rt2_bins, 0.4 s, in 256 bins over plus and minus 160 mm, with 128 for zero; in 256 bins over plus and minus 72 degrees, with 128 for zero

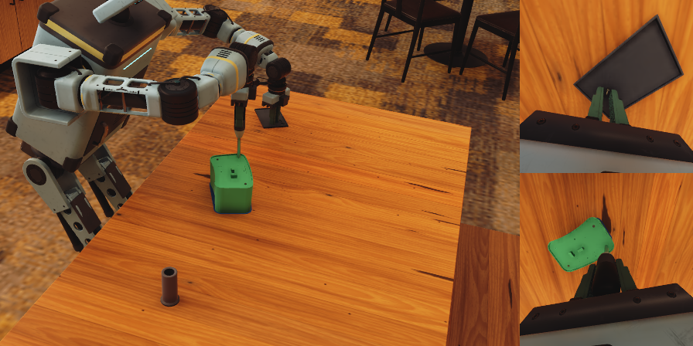R 449 82 991, 1 1 -100, -23 97 1, 34. L 440 506 775, 0 0 -100, 33 94 0, 12. Base. Camera 998 -1535 1923, -24 80 -55, 95 32 6

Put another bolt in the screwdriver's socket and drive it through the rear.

0 128 128 128 128 128 128 255 131 127 127 128 128 128 255 128 128 128
